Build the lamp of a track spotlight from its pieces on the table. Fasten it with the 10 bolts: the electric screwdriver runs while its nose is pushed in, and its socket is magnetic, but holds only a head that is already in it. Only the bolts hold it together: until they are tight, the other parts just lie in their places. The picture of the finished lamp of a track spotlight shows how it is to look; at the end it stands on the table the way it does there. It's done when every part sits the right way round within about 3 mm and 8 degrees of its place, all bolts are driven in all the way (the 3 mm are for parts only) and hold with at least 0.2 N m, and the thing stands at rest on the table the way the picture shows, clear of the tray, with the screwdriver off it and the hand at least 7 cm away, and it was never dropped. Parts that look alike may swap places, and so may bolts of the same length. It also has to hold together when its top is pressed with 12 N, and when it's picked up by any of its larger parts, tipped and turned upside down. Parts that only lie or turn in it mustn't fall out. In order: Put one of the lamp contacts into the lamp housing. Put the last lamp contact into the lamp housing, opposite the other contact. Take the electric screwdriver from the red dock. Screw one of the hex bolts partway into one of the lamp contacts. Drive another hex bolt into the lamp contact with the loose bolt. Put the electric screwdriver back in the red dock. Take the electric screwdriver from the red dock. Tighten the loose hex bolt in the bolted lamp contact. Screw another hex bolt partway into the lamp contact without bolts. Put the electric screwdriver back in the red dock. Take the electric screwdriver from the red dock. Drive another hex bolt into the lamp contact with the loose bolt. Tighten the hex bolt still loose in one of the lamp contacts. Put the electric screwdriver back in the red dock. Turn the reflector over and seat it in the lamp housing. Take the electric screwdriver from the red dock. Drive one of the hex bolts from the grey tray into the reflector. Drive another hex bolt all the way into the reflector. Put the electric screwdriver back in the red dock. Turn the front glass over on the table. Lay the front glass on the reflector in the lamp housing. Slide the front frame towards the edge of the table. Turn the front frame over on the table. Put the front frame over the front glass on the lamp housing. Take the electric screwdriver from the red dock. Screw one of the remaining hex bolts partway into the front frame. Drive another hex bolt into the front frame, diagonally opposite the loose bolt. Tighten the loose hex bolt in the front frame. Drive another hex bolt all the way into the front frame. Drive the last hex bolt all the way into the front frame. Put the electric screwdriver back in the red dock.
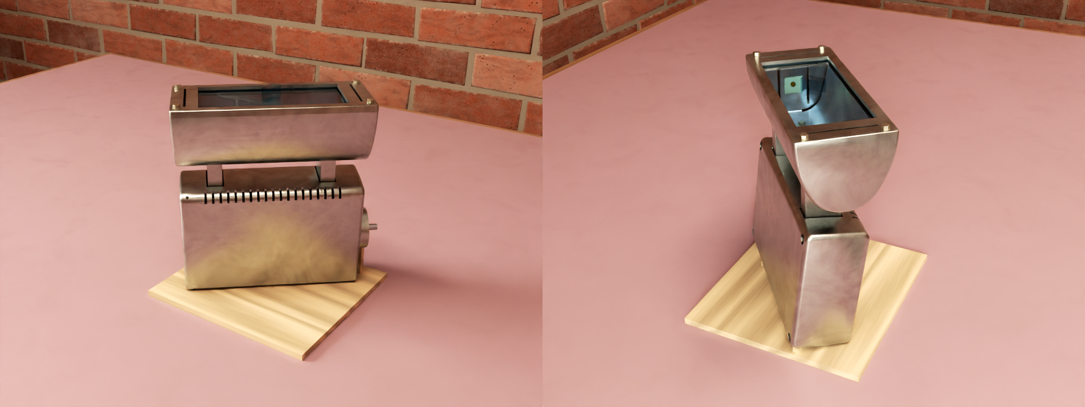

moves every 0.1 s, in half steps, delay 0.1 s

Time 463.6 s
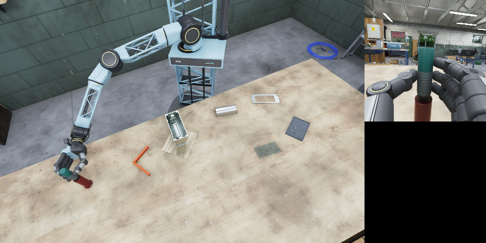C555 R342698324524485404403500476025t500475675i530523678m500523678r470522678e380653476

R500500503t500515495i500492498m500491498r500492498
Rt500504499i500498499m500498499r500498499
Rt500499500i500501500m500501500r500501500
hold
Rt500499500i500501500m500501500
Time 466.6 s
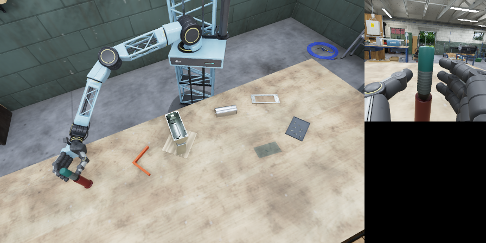C555 R341698325524493403403500476052t500461676i530536678m500536678r470536678e379647478

R503498500514500503500t500504499i500498499m500497499r500497499
R500498497511500503500t500509498i500495499m500495499r500495499
R502500496t500515497i500492499m500492499r500492499
Rt500514497i500492499m500492499r500492499
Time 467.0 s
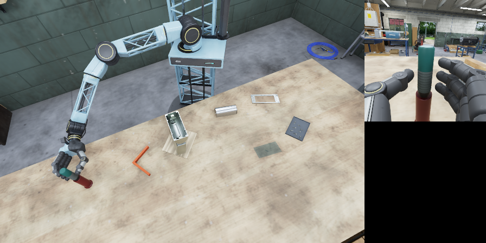C555 R342698325524501403403500476040t500468674i530532677m500531677r470532678e379641477

Rt500496502i500501501m500502501r500502501
Rt500491503m500505501
Rt500488503i500505501r500505501
Rt500494501
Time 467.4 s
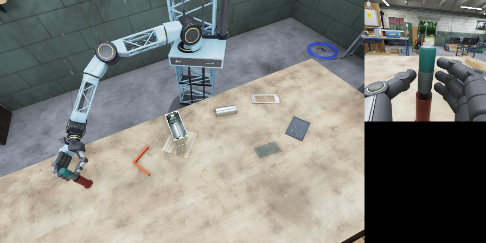C555 R342698325524501403403500476044t500466676i530532678m500533678r470533678e379641477

Rt500498500
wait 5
Rt500502500i500499500m500498500r500498500
Rt500506500i500495500m500495500r500495500
Rt500509500i500492500m500491500r500491500
Rt500511500i500490500m500489500r500489500
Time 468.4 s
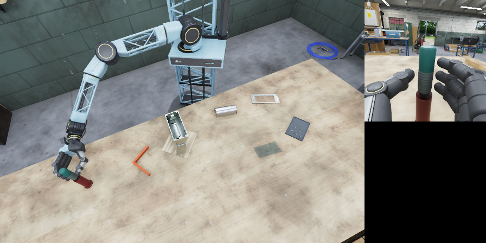C555 R342698325524501403403500476038t500468676i530530678m500529678r470529678e379641477

Rt500512500i500489500m500489500r500489500
Rt500506500i500495500m500499500r500498500
Rt500504499i500499500m500497499r500497499
Rt500514494i500495497m500493497r500492497
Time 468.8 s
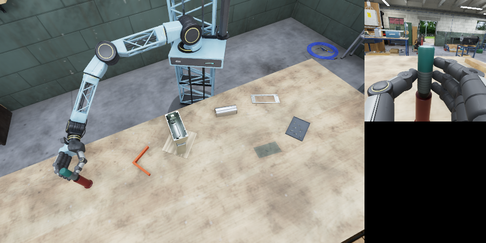C555 R342698325524501403403500476029t500473677i530525679m500525679r470525679e379641477

Rt500522490i500489495m500487495r500487495
Rt500525489i500487495m500485495r500485495
Ri500486496m500485495r500485495
Rt500524490
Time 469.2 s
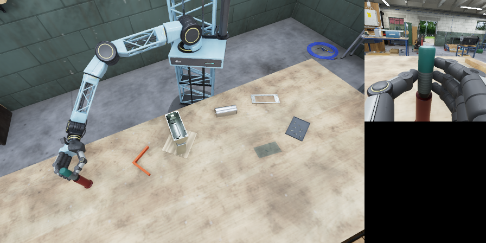C555 R342698325524501403403500476026t500475676i530524678m500524678r470524678e379641477

Rr500485495
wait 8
R500498500
R500494500
R500488500
R500476500
R500462500
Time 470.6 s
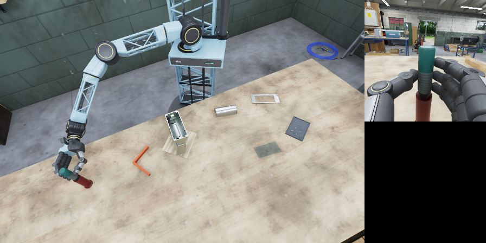C555 R342696325524501403403500476026t500475676i530524678m500524678r470524678e379639478

R500448500
R500434500
R501424501
R499418501
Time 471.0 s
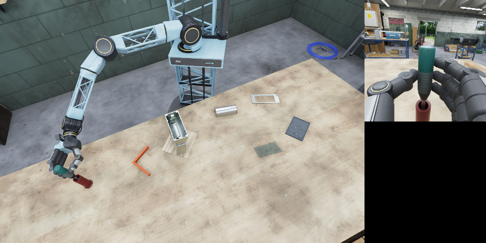C555 R342685325524501403403500476026t500475676i530524678m500524678r470524678e379630480

R501420501
R501428499
R501440499
R500454500
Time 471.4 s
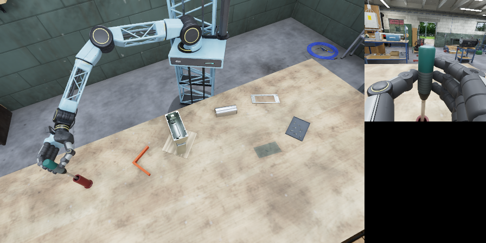C555 R342669325524501403403500476026t500475676i530524678m500524678r470524678e380619482

R500470500
R500480500
hold
hold
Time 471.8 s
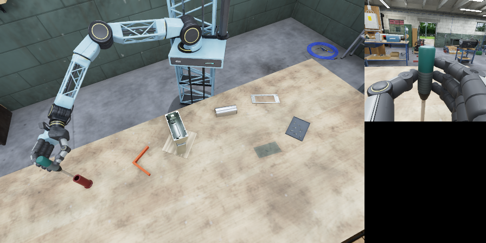C555 R342663324524501403403500476026t500475676i530524678m500524678r470524678e381616482

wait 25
Ri500486495
hold
hold
hold
hold
hold
hold
hold
hold
hold
hold
hold
hold
hold
hold
hold
R503498500
R510496502501500501500r500484494
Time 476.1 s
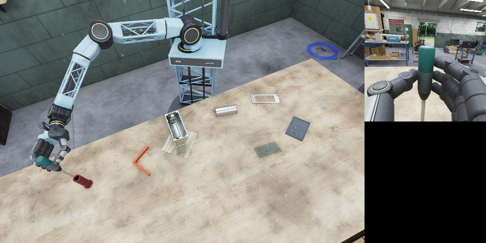C555 R342663325524501403403500476026t500475676i530524678m500524678r470524678e381617482

R518494502506498503500
R533490500510498505500
R547488500514498506500r500485495
R565486502517498506500
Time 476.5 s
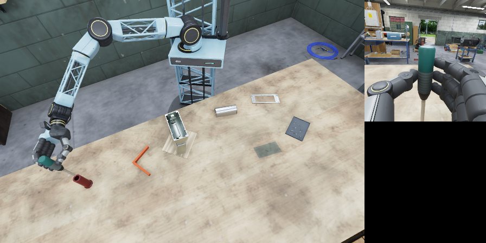C555 R347662324525506403403499475026t500475676i530524678m500524678r470523678e382609484

R576482503519496509500
R589480502522494509500
R599480503525494509500
R602480506524494508500e557398488
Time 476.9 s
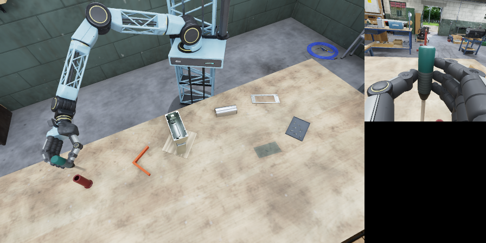C555 R364659325526522406404497472026t500475676i530524678m500524678r470523678e389590485

R602480509521492508500
R602482509520490506500
R601480512518490505500
R603480514515488505500
